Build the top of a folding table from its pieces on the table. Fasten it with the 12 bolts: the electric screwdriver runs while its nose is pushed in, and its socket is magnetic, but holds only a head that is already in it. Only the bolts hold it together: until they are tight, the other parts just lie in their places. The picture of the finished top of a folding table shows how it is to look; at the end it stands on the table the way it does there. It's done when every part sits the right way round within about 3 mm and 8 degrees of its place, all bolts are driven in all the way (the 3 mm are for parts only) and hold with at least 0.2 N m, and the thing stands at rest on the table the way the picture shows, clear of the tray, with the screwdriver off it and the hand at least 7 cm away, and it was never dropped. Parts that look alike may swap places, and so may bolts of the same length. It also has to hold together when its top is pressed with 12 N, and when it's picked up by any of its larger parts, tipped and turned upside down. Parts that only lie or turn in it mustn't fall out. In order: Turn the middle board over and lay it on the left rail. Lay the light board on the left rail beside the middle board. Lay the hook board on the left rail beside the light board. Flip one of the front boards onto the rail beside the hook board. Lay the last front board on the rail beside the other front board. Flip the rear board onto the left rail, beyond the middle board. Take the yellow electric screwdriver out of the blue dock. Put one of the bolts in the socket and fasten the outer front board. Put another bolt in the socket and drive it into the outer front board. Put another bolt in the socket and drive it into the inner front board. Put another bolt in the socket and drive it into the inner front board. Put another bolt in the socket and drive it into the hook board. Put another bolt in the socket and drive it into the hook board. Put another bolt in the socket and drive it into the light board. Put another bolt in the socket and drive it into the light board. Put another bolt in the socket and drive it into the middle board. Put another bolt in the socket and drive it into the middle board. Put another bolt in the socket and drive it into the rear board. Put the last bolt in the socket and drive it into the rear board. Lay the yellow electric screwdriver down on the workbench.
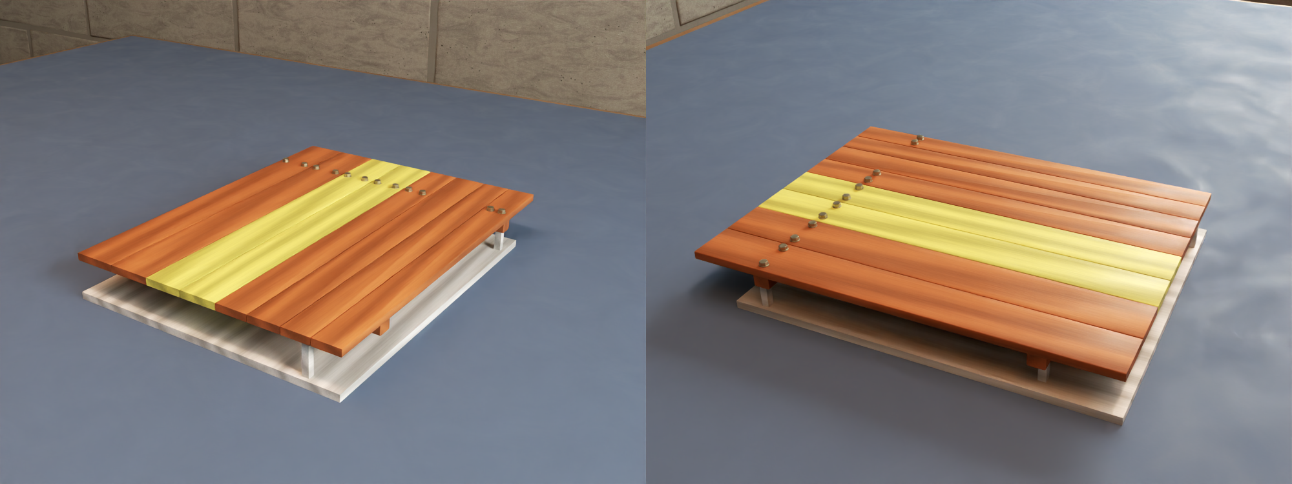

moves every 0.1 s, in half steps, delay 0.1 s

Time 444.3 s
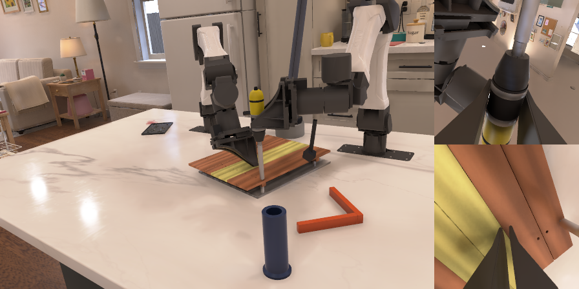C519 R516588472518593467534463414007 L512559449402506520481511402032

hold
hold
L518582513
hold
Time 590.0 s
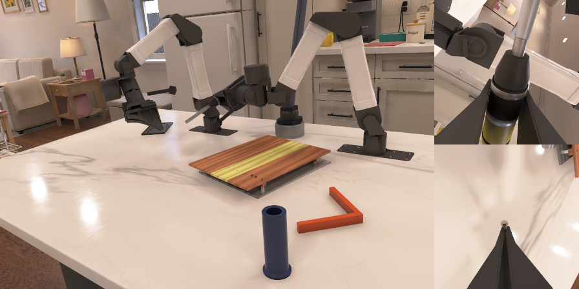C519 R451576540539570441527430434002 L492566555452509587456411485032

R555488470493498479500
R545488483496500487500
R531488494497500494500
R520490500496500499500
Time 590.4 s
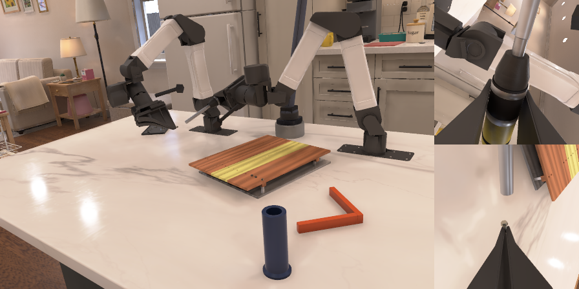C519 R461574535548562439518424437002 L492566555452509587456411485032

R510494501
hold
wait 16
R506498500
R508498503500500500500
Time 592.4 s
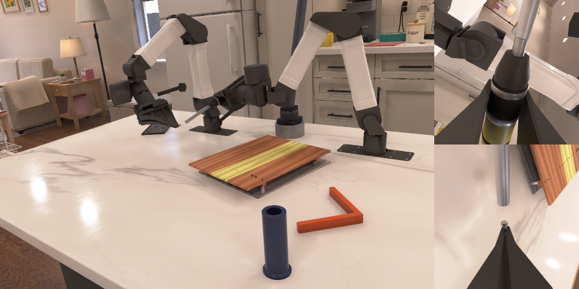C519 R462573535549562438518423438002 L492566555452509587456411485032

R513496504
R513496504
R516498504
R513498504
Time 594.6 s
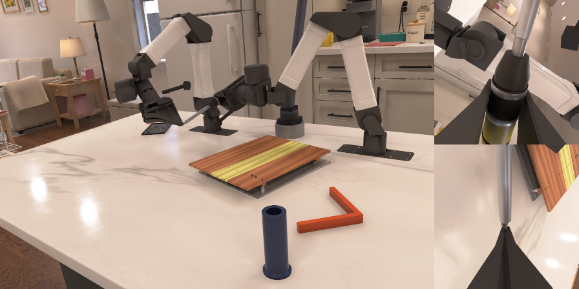C519 R466572537548562438518424438002 L492566555452509587456411485032

R513494504503500494500 L483452497501496521500
R511492503501500493500 L484456499
R511488500 L484460496501496518500
R513486499 L487462501503498517500
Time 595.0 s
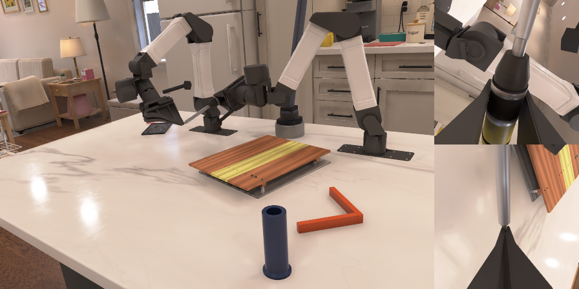C519 R467572537548562438517424437002 L491566554451509587456411485032

R514484497500500492500 L487464499501498516500
L486464497
R514488500501500493500 L482460493501496518500
R513488501 L482458496
hold
R514488500
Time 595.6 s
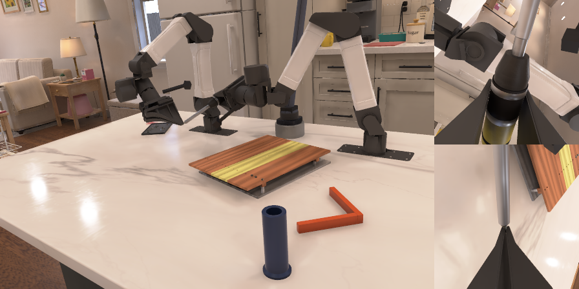C519 R467572537548562438518424438002 L491566554451509587457411485032

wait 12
R516488501501500490500
R516490501503502489500 L483458497501496518500
R514490503508504486500 L483456494
R514492503513508482500
R513492504516510479500 L483456494501496518500
R514492506517510477500 L482454493
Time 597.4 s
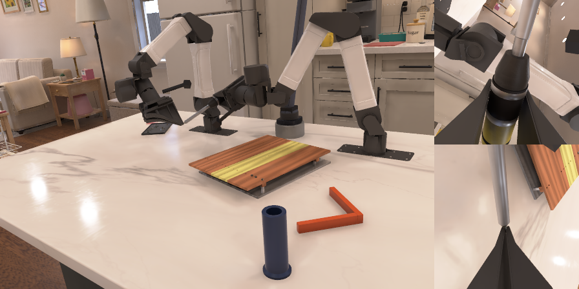C519 R466572537548563439513426434002 L491566554451509586457411485032

R517494506518506479500 L483454492497496517500
R517492506520502486500 L482454490493498516500
R517492508523496491500 L483452492489502514500
R517492508523492497500 L482450490484504513500
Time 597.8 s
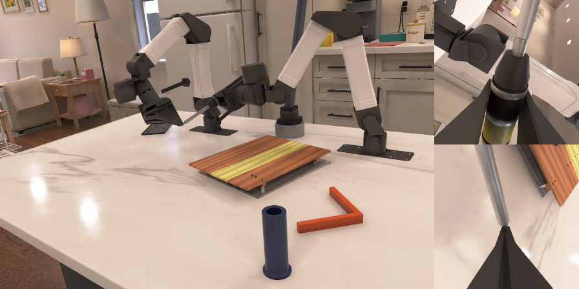C519 R466572537549567444508433426002 L491566554452514587455411489032

R520492508524490499500 L482448490483504511500
R521492507524490499500 L482446490483504511500
R521492507524490499500 L482446490484504513500
R523492508524492499500 L479444490486506514500
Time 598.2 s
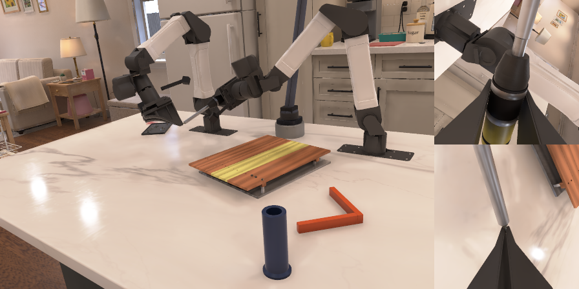C519 R466573538548577457516444419002 L492566554460528587448414503032

R521490510524492499500 L477444492484506516500
R521490510523490497500 L476442493484508516500
R521490510524490499500 L475442494484508516500
R521492510524490499500 L473444496484508516500
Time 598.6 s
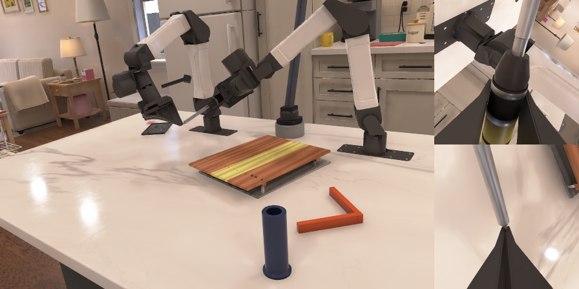C519 R467573538545584470525456414002 L494566554469540586443420517032

R518494510524490501500 L472446497486508517500
R517494511524492501500 L472450497486508517500
R517494514521492499500 L467452496489506520500
R520494514 L465452496493502524500
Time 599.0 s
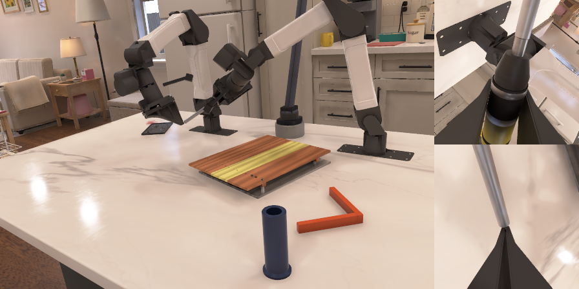C519 R467572538541590483532469411001 L495566553478552583439427529032

R520492514 L460454497
R523492514507502487500 L456454493501496530500
R524492516503504486500 L456454496506496531500
R524492516501504484500 L459454496507494533500
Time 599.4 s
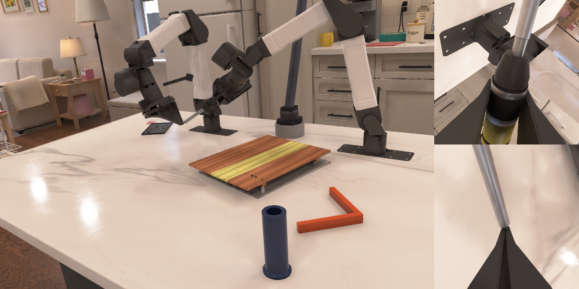C519 R467573538540590484533470411001 L495566553478553582438427530032

R521490513500504486500 L466452497506496531500
R514492506499502490500 L473452501507500527500
R507496501499500496500 L482452507507502521500
R500498497497502500500 L489452514510504518500
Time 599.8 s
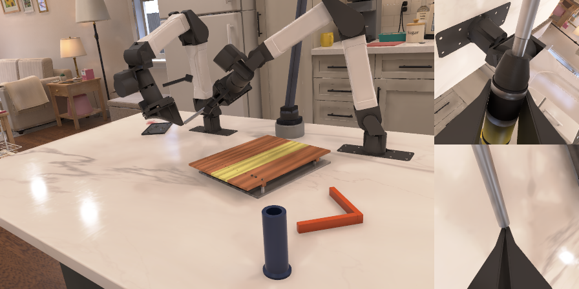C519 R467573538541589481531467411001 L494566554476550583439425527032

R496500493496502501500 L493452516510506516500
R492502492494502503500 L496452516511508514500
R490504490 L497452517
hold
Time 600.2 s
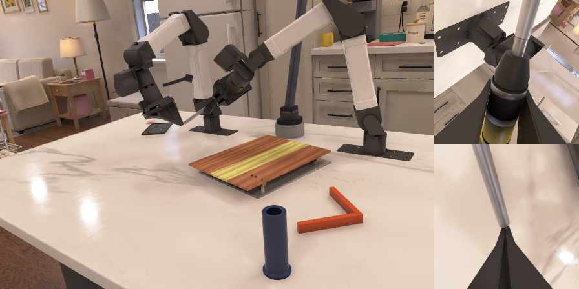C519 R466573538541589481531467411001 L495566554476549584439425527032

R492504492496502504500
hold
R490504490
hold
hold
R490504490493500504500
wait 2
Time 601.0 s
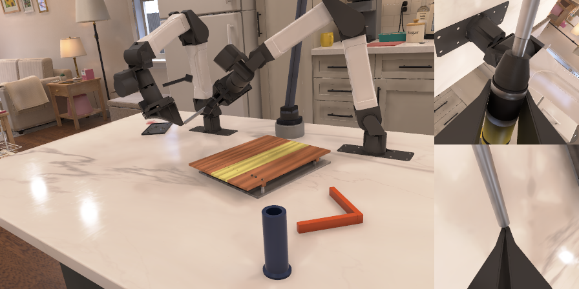C519 R466573538541589480531466411001 L495566554476549584439425526032

hold
hold
R492502492496502504500
R496502493497502503500 L494454514508506514500
R496500493496502501515
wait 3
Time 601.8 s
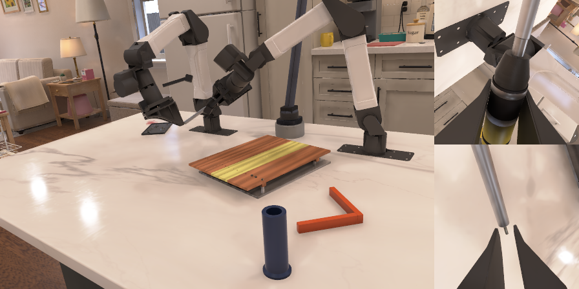C519 R467573538541589481530466411016 L495566554476549584439425526032

hold
R494502494497500503500
hold
hold
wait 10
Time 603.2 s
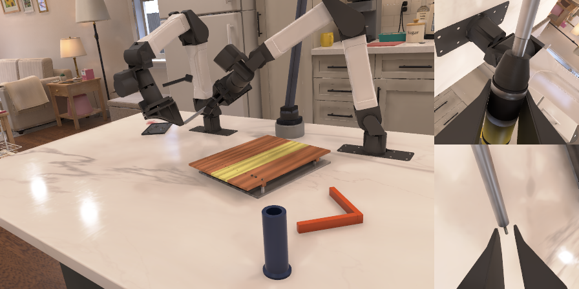C519 R467573538541589481531466411016 L495566554476549584439425526032

hold
hold
hold
hold
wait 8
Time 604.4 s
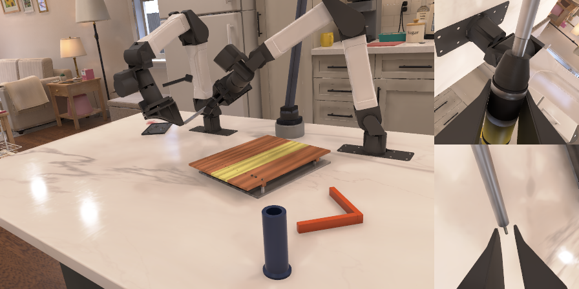C519 R467573538541589481531466411016 L495566554476549584439425526032

hold
hold
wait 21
R493500493 L494454514507506516500
R490500493 L496452516
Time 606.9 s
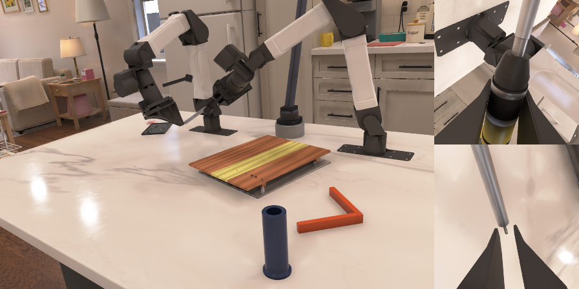C519 R467573538541589481531466411016 L495566554476549584439425526032

R487498493
R486496494499500501500 L496452510509502517500
R484496496 L497448500511498514500
R486496497501500499500 L496442487511492511500
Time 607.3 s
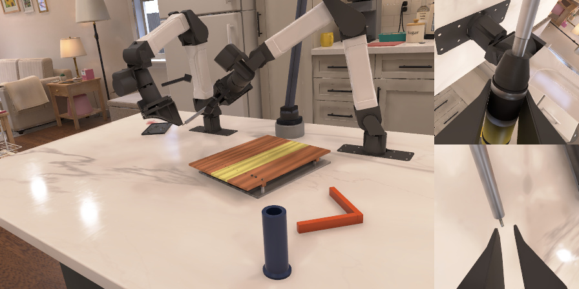C519 R465572537541589480531466411016 L496566555476549584438426526032

R490496499 L493436470513484510500
R493498493500498500495 L487434448517474508500
R497500483500496503500 L484432425521464504500
R501504470499494504500 L486430410524458501500
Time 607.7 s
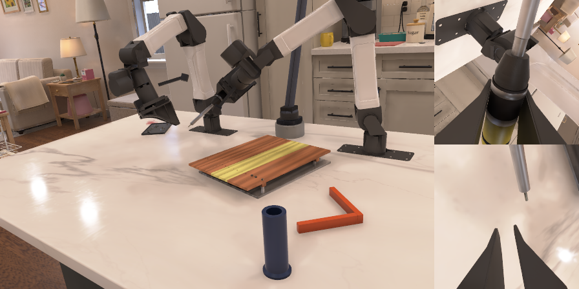C519 R464572536541589480531466411016 L497563548468545583431428513032

R513506450497488506500 L489428398525456500500
R520510432496484507500 L489430395528454500500
R530516414494480508500 L490434394530454501500
R538520402493480510500 L491436393531454503500
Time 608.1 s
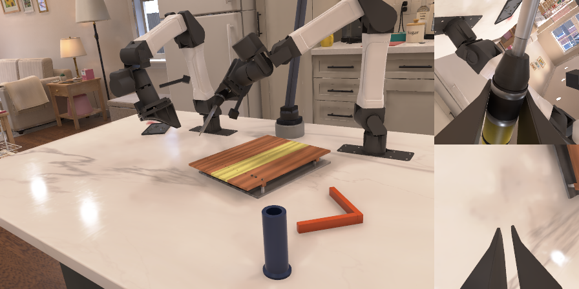C519 R466573528540590482539466414011 L497558528447538576424438478032

R549520400490480510503 L494434393533456504500
R556518401489480508500 L496434391533456504500
R565516407490480507496 L498436388534458506500
R572518411490480507500 L501440388534460508500
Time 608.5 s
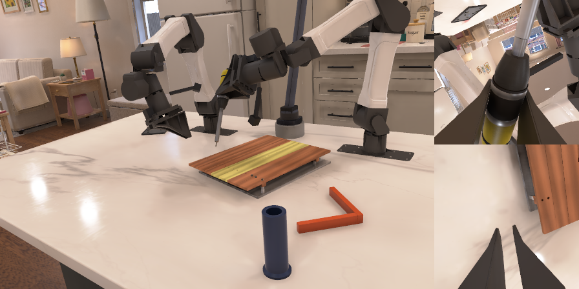C519 R475576509537591481552463423014 L497553506426528561433456440032

R578518419490480507497 L504440388534460511500
R581518425489482506500 L506438390534462514500
R576520435490484504500 L511440390533464516500
R568524446492486503500 L513446394530468516500
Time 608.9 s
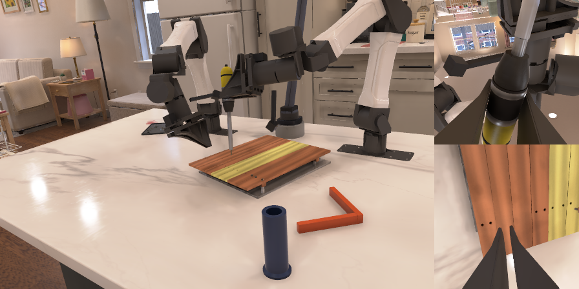C519 R490579493536591480564460434008 L498550484411518542455481413032

R555528459494488503500 L513458405524472516500
R542530472496492501500 L510472422518478516500
R525532483499496501500 L508482443511486514500
R510532490501498504500 L504488462507494513500
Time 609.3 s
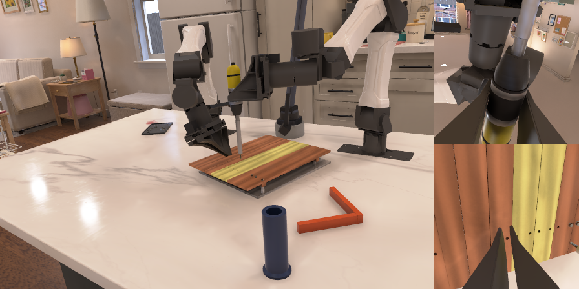C519 R501584485536591479569458441008 L502548465403508523477502403032

R500534500504500504500 L500486477499498513500
R496534507506500506500 L496482487493500513500
R497538508507500507500 L496474493
R492544511508500508500
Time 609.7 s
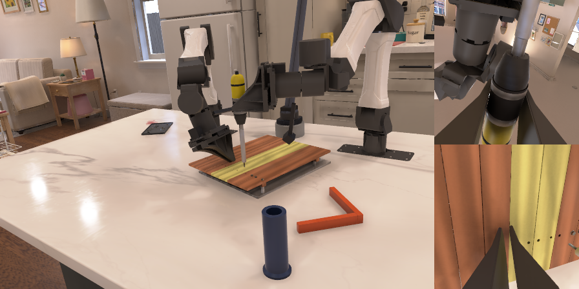C519 R502587484535591479571460442008 L503552460402507520481509402032

R493548513511500508500
R492550514 L496466496
R492552514
hold
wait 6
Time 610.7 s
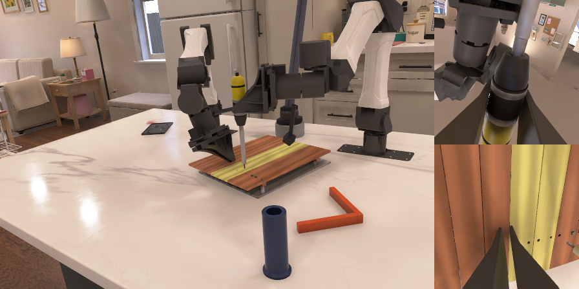C519 R502587484535591479570460442008 L503552460402507520481509402032

hold
hold
hold
hold
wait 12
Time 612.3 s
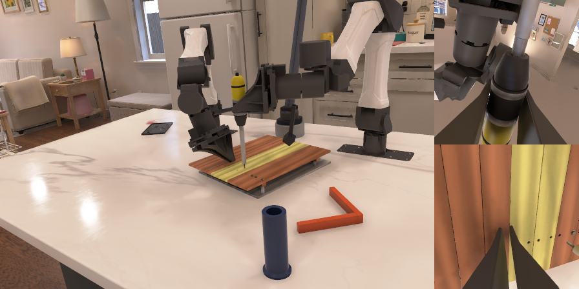C519 R502587484535591479570460442008 L503552460402507520481509402032

hold
L496468496
L496472496
L496476496
L496480496
L499478493
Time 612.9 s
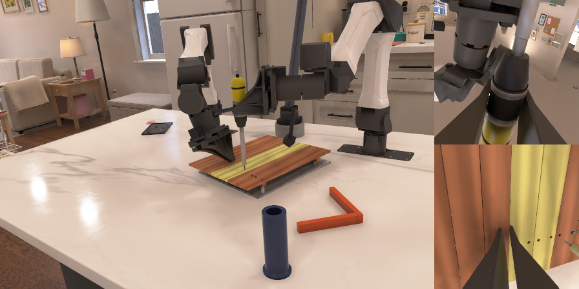C519 R502587484535591479570460442008 L503554460402506520481509402032

L497476494
L496472493
hold
hold
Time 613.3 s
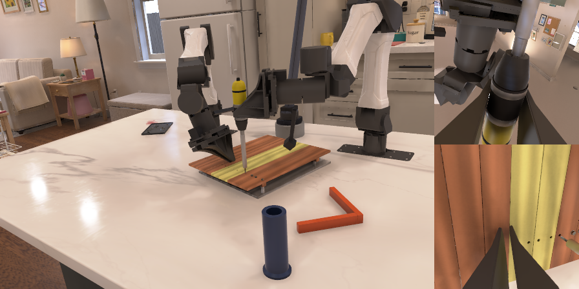C519 R502587484535591479570460442008 L503555460402506520480509402032

hold
hold
hold
hold
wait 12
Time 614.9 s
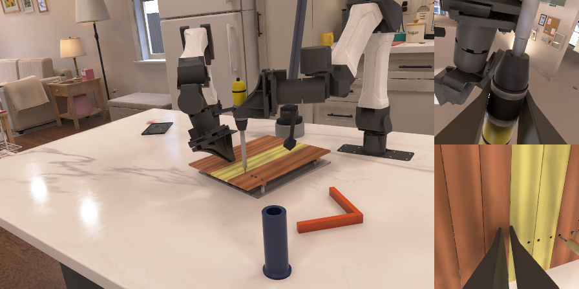C519 R502587484535591479570460442008 L503555460402506520481509402032

hold
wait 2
L496468496
L496470496490500513500
L496472493
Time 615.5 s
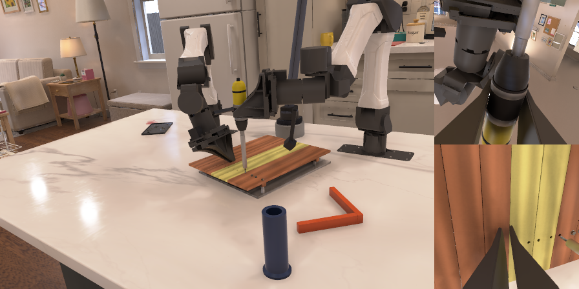C519 R502587484535591479570460442008 L503555460402506520480509402032

L496472493
L496474496490500510500
L496480499493500507500
L499492496496498504500
L500502497499498501500
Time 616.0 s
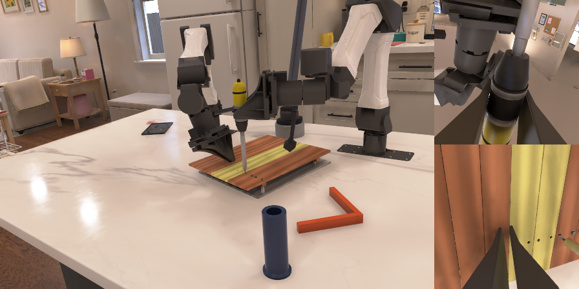C519 R502587484535591479570460442008 L503556460402506520480509402032

L500504497
hold
L500506497500500500500
hold
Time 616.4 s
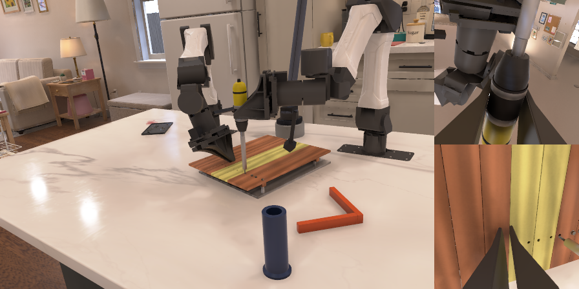C519 R502587484535591479570460442008 L503556460402506520480508402032

hold
hold
L499506499
hold
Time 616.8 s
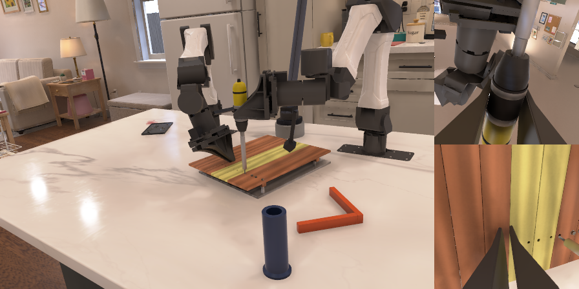C519 R502587484535591479570460442008 L503556460402506520480508402032

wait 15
L500504500
L501498501500500500500
L504492501500500503500
L504490504
L504488507500502503500
hold
L501490504
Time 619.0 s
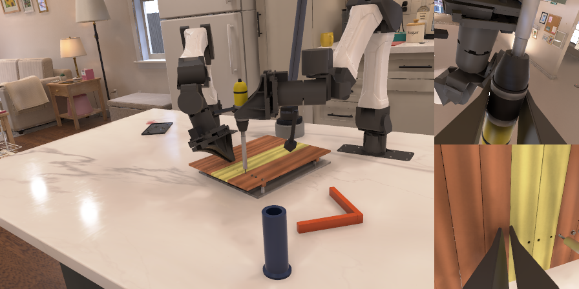C519 R502587484535591479570460442008 L504556461402505521480509402032

L500496500499500501500
L499502499499498499500
L499502499
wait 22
L499496496497498503500
L497488492494498506500
L496482490492498506500
L497474486489498508500
L496474484
